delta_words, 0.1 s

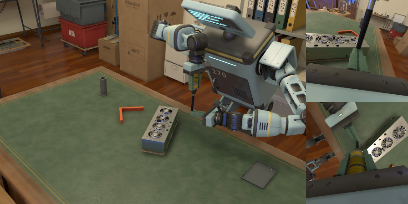R 201 663 1360, 1 100 -2, -78 0 -62, 32. L 208 802 1356, -80 17 57, 58 0 81, 2. Base. Camera 918, 1 48 88, 100 -2 0

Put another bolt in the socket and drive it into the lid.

R right 1 away 2 tipaway 0 close 32 L up 1 tipaway 0 close 2 B500500500
